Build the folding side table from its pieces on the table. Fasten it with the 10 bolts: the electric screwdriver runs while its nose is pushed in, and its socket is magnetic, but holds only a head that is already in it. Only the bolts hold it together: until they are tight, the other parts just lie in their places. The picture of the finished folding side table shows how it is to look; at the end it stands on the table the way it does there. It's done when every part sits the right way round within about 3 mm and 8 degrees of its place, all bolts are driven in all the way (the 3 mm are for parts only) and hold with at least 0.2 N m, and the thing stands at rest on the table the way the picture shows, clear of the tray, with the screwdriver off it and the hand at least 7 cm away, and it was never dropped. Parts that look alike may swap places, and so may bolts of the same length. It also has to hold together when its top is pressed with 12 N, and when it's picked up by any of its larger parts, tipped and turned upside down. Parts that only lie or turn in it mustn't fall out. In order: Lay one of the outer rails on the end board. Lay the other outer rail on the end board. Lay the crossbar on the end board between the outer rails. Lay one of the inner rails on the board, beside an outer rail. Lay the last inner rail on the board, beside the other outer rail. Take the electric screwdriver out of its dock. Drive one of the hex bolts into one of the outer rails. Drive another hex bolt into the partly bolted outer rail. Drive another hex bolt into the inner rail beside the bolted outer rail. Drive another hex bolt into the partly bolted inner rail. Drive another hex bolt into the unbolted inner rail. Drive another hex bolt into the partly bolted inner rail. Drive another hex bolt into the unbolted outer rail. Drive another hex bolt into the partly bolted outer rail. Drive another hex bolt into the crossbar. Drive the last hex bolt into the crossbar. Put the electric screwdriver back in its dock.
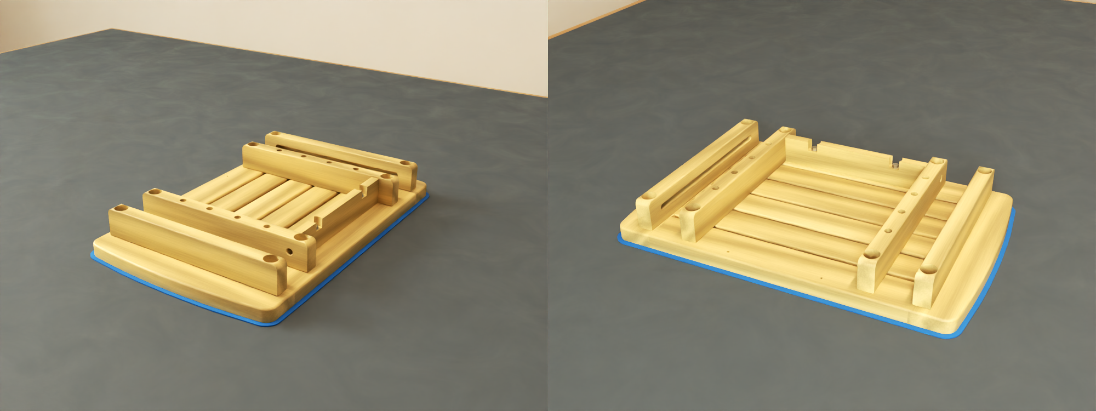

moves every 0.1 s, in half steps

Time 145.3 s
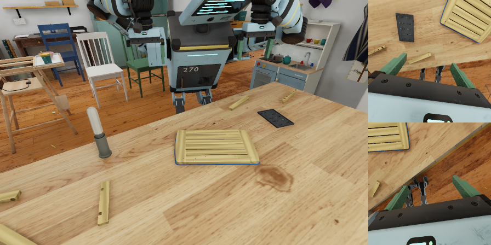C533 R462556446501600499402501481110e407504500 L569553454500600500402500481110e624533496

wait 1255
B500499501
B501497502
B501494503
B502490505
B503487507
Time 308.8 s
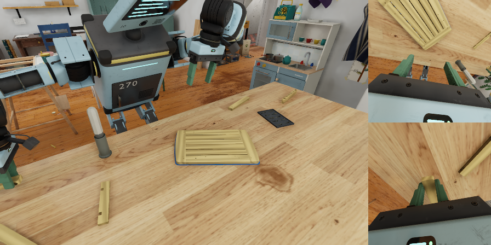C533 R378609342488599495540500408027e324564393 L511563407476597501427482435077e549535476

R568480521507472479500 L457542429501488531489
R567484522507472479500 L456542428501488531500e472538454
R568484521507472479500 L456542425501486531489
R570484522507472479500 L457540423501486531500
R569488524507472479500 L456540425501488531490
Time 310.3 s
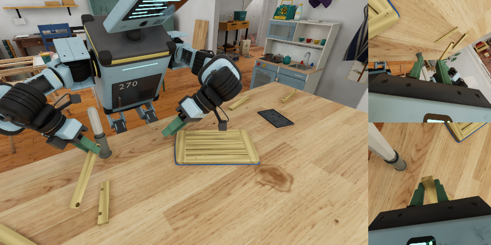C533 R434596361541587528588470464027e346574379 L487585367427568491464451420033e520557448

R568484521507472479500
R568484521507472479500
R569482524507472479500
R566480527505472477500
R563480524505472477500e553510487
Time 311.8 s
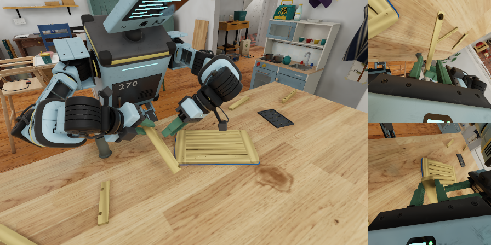C533 R472585374547560565574433508027e385583372 L487585367427568491464451420033e519557448

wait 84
L500502500
L496506499
L487512496
L479518496
L474524495501500499500
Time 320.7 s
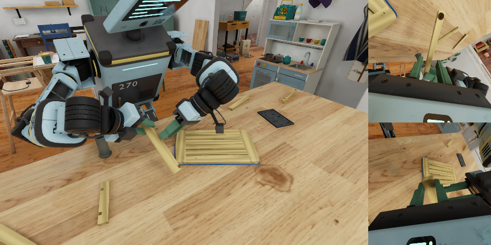C533 R472585374547560565574433508027e385583372 L484587366427568491464451420033e519558448

L472528495
L473526496
L483518498
L489510497
hold
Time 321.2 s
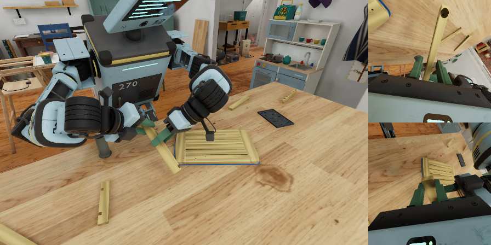C533 R472585374547560565574433508027e385583372 L478593365428568491464452420033e517562447

hold
L500498500500500500467
hold
L500500500
hold
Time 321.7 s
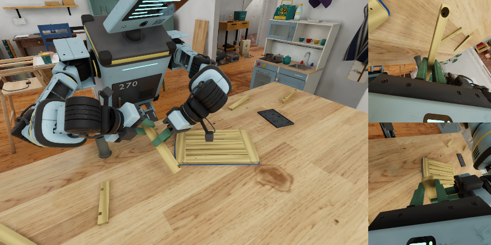C533 R472585374547560565574433508027e385583372 L478593365428568491464452420013e517562447

hold
hold
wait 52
R500500500500500500520
hold
hold
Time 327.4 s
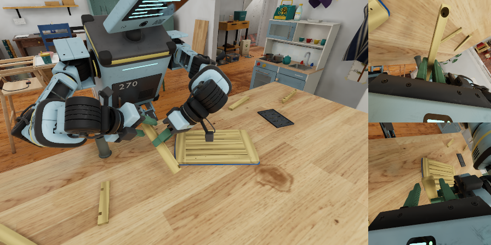C533 R472585374547560565574433508047e385583372 L478593365428568491464452420013e517562447

hold
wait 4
R497496497
R493490490
R484480479 L503500500500498500500
R475470465 L507500501501494499500
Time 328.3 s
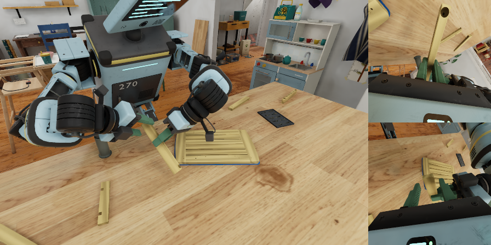C533 R470581371547560565574433508047e384582372 L478593365428569491465452419013e517562447

R466468457501506501500e484472493 L514502505504488498500
R456478456504516507500 L524504509508482497500
R451494456506524511500 L534506510511478497500
R454510462509530511500 L541508512513472495500
R458520466509532511504 L544510514514468494500e555492533
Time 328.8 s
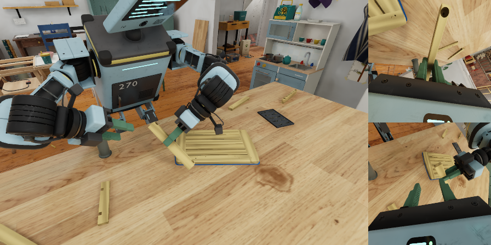C533 R458579359555560558579439489047e375578372 L487595368433572482482461410013e529563453

R460522470507532513500 L543508516515468495500
R460520470507534513500 L543508516515468495500
R460522470507534513497 L544510517514468494500
R461520468509532511500 L546506516514468494500
R461522468509532511500 L546506516515470495500
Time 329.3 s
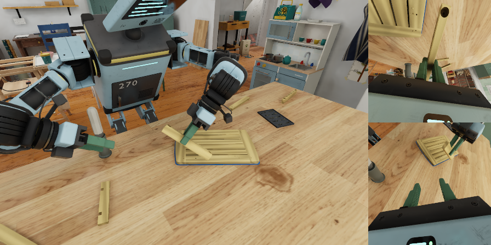C533 R447585351564563544577450459048e360579375 L499597372444579474510475404013e541560462

R460522470509532514500 L544508514517470494500
R460520470509532514500e452490513 L543508516515468493500
R460520470509534511500 L544508517514468494500e525480523
R458520469509534511500 L544508517514468494500
R457520467507532513504 L544504514514468494500
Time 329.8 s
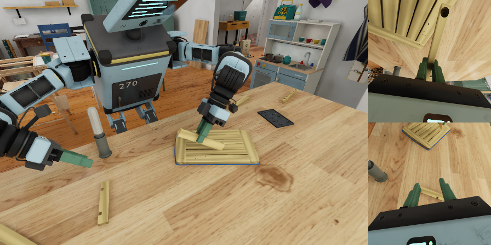C533 R435591342568568528564464433048e347576379 L511599377457586471538487408013e548556469

R455524469507532513500 L544512517515468495500
R457522470507532513500 L546510516515468495500
R458520469507532513500 L546510516515468493500
R457520467510532512500 L546510516515468493500
R455520469510534512500 L547508517514468494500
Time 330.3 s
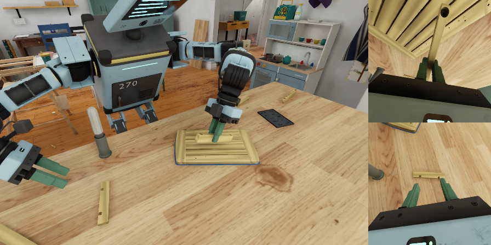C533 R423597333566574513543477413052e339574383 L524602381471592472564497423013e551552473

R454522470507534513500 L547508517514468494500
R453522472507532513503 L546504519515468493500
R453524472509532514500 L544506520517468494500
R454524470507532513495 L543508519515470495500
R454524470507534513496 L546508519514468494500
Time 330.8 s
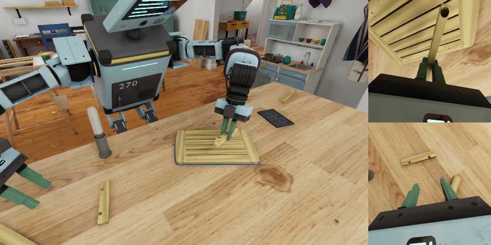C533 R410603325559581499516488402050e333571387 L537604387484596479584503446013e552549475

R455522471509534511500 L546506519514468494500
R455520471509532511500 L543506519517468494500
R454520473509532514500 L543508519517468494500
R453520472509532514500 L543508519514468494500
R453520472507532513500 L543506519514468494500e496488496
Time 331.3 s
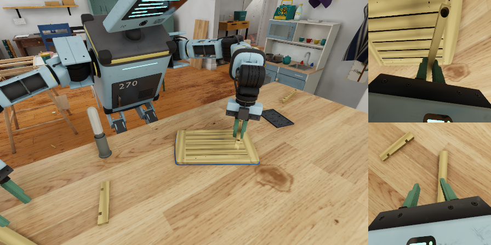C533 R397609317547588490485497401051e331570388 L549606392494599490597503475013e552547475

R455520474507532513500e499496499 L544508520515468493500
R461518477507528510500 L543510522515468493500
R470512480506522508500 L539518517514472494500
R480510486504514507500 L527530512510480496500
R490506490502508504500 L516540507506488497500
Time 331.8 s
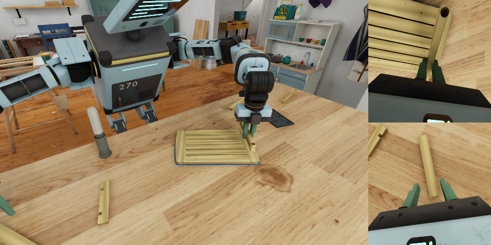C533 R389613312537592486465500406051e332570387 L559612396500600501600500500013e550548472

L506540503
L501532501
L499522501
L500512500
L500504500
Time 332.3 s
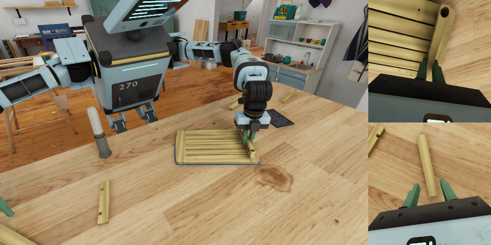C533 R389613311537592486465500406051e332570387 L559618397500600501600499501013e550552472

hold
L500500500
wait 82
L501502501
L501504501
L500506503
L499506501
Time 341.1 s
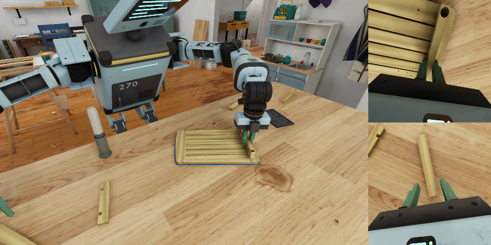C533 R389613311537592486465500406051e332570387 L559619397501600501600499501013e551552472

L500506500
L500506500
L500506500
L500508500
L501510501
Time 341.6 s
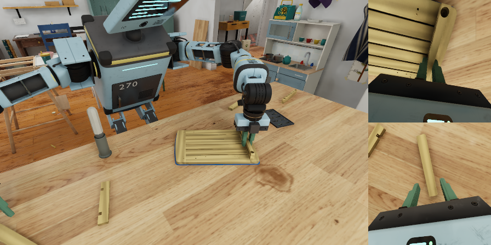C533 R389613311537592486465500406051e332570387 L559620397501600501600499501013e551553472

L501512501
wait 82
L501508501
L501504501
L500502500
L500500500500500500515
L500500500500500500512
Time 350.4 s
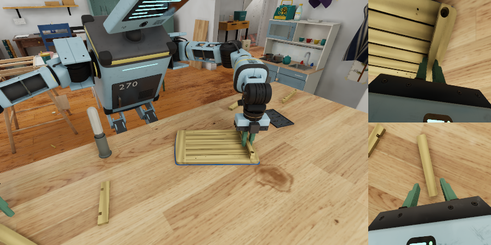C533 R389613311537592486465500406051e332570387 L559620397500600501600500501021e551553472

hold
hold
hold
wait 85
L500498500
R500504500 L500480500
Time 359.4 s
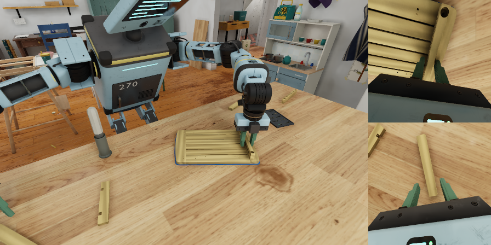C533 R389613311537592486465500406051e332570387 L559620397500600501600500501025e551553472

R500510500 L500458500
R500522500 L500446500
R500530500 L500446500
R500534500 L500464500
R500536500
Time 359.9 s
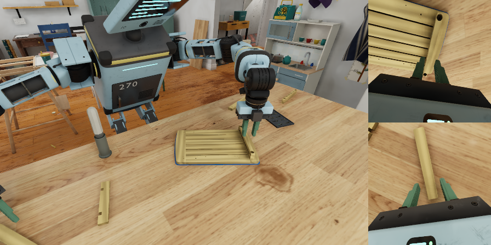C533 R389620311537592486465500406051e332572387 L559608397501600501600499501025e551547473

R500530500 L500500500
R500518500
R500508500
L500500500
hold
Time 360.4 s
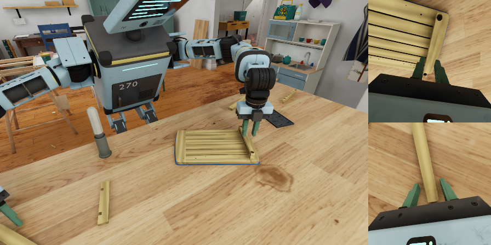C533 R389624311537592486465500406051e332573387 L559608397500600501600500501025e550547473

R499500499500500500464
hold
hold
hold
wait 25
R500498500
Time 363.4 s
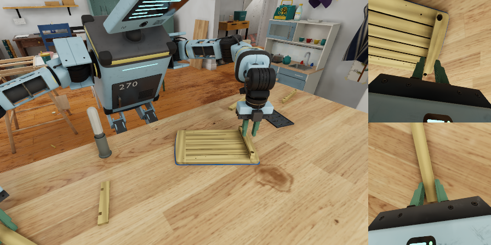C533 R389624311537592486465500406027e332573387 L559608397500600501600500501025e550547473

R500488500 L493494499
R500476500 L482488496500500503500
R501456501499498499500 L464478491499502507500
R507438504497496497500 L450468489499504510505
R527436515491488495500 L435458488500504514500
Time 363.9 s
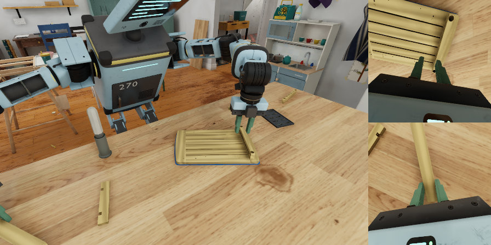C533 R390613312539591485467498406027e332571387 L550602395494600501600506500030e549545472

R547446526486476492500 L423454485500504517500e481478485
R556458534483472489500 L419452484500504517500
R559470537481470488500 L416450484500504517500
R563478538481470488500 L416450484500504517500
R563476535481470488500 L418446485498506517500
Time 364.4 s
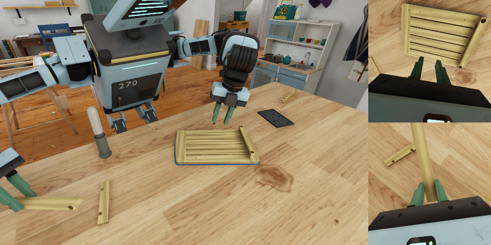C533 R406603322552584482493483402027e329568390 L527588390479598501598521496030e543540467

R562478534481470488500 L418448485498506517500
R559478534481470488500 L417450482500504517504
R560476535481470488500 L419450478500504517500
R560476535481470488500 L420450479499504518500
R562476537480470489500 L420452482499504518500
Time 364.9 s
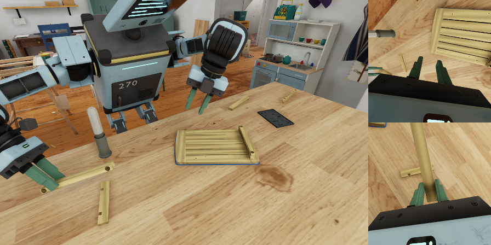C533 R423596331565574484518465408027e329569390 L505574385463593502592537491034e535537461

R562474539480470489500 L419452484499504516500
R560476538481470488500e512506490 L427456486500504514500
R558476538483472489500 L442462489499504513500
R559474539481470488500 L462472491499502510500
R560476538481470488500 L476480494500502506500
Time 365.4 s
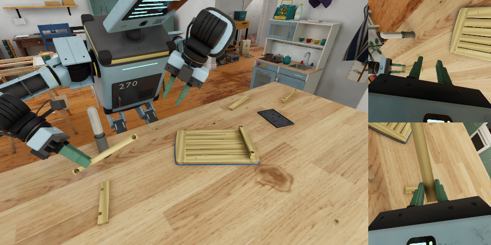C533 R440589342576564492537446425027e333572387 L489564382453588503587547488034e525535455

R559478537481470488500 L487492496
R559476537480470489500 L496498499499500501500
R560476538481470488500
R560476541481470488500e536514479
R558474541483472489500 Le497494500
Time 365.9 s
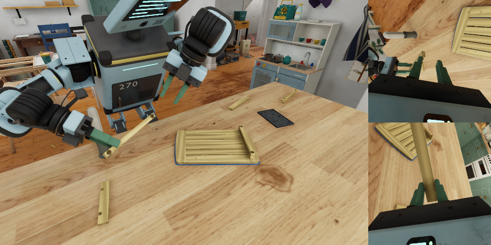C533 R456583353583555504549429449027e343577382 L488564382452588503587548488034e524535455

R558474541483472489500
R559474539481470488500
R559474539481470488500
R558474538481470488500
R555476535480472489500
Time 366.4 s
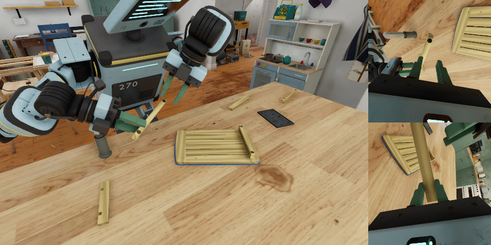C533 R472576364586548519551417477027e357581376 L488563382452588503587548488034e524534455

R550478534483474489500
R543482530486478492500
R530486520490484493500
R519490512493490496500
R509496505
